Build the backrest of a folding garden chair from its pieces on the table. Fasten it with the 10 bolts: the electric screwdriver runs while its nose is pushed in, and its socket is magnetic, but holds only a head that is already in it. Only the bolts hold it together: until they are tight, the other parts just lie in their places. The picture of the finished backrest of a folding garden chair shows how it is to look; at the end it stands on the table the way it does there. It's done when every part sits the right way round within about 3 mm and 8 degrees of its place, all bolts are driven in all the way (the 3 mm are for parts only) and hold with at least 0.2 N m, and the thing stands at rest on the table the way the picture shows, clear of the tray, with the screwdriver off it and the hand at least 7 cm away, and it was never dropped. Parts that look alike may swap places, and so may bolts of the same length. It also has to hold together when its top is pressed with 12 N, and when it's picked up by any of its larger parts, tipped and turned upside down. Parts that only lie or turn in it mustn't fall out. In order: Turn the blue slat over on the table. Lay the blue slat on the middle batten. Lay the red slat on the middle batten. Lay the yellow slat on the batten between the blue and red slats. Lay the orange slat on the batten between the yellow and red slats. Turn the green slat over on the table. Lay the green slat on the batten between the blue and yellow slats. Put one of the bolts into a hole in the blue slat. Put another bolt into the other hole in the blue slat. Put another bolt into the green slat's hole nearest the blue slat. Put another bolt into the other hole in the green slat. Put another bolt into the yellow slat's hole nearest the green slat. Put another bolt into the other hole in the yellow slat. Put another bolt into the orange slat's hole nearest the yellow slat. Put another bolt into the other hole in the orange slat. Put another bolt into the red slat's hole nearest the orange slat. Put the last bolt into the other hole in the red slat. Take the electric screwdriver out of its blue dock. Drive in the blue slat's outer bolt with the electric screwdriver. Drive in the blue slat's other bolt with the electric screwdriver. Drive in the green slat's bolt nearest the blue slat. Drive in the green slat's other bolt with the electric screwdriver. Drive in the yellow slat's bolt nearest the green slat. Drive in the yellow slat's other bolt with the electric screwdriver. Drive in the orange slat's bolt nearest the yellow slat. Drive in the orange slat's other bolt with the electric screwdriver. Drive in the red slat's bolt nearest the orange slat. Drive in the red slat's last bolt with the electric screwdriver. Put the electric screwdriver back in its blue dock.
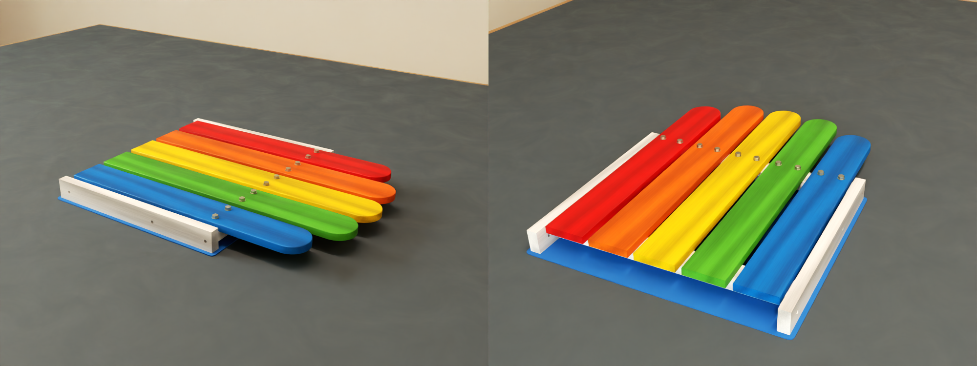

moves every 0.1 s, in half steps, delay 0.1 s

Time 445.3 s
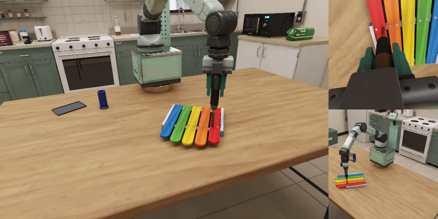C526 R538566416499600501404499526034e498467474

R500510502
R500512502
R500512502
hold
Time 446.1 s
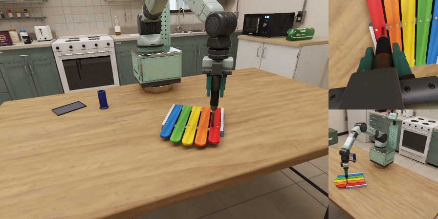C526 R538567416499600501404499526034e499467474

R498510502
hold
R498510500e492504495
R498512500
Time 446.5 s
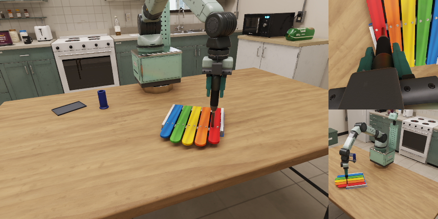C526 R538567416499600500404499526034e498467473

hold
hold
hold
hold
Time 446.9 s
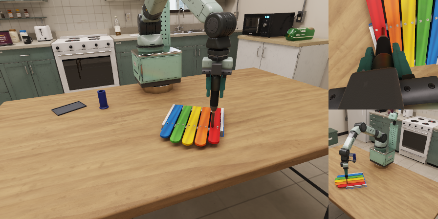C526 R538567416500600501403500526034e497468473

hold
hold
hold
R498512500
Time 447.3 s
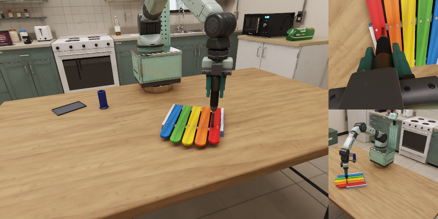C526 R538567416500600501403500526034e497468473

hold
hold
hold
hold
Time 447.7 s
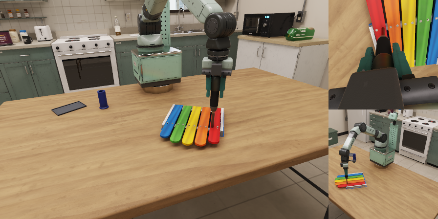C526 R538567416500600501403500526034e497468473

R498512502
hold
hold
hold
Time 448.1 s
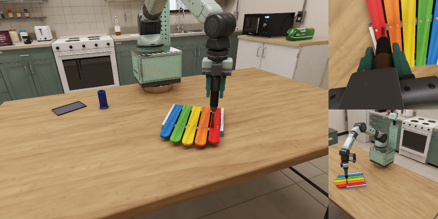C526 R538567416500600501403500526034e497468473

R498512502
hold
hold
hold
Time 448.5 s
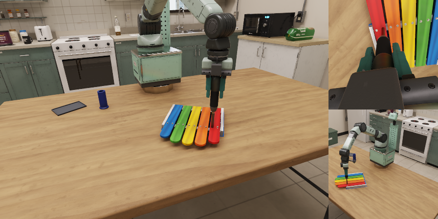C526 R538568416500600501403500526034e497468473

hold
hold
hold
hold
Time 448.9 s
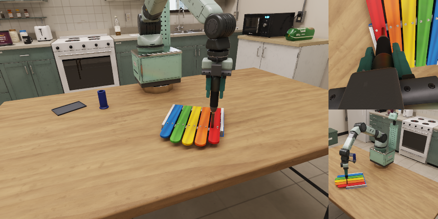C526 R538568416500600500403500526034e497468473

hold
hold
hold
hold
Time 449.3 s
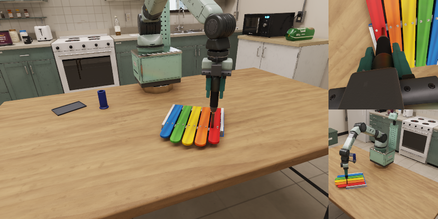C526 R538568416500600500403500525034e497468473

hold
R500510500
hold
hold
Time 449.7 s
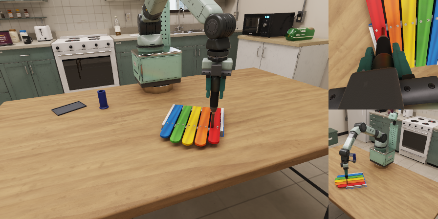C526 R538568416500600501403499526034e497468473

hold
hold
hold
R498500500
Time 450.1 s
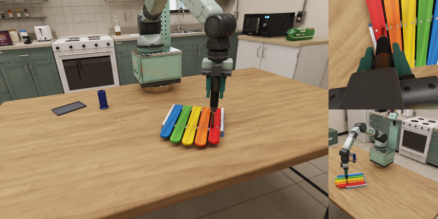C526 R538568416500600501403499526034e497468473

R498474500
R500458500
R508470495
R514494495
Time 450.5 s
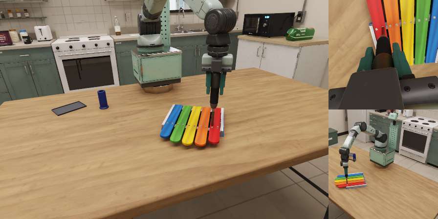C526 R539562416500600500404500526034e497465474

R514506495
R510504495
hold
hold
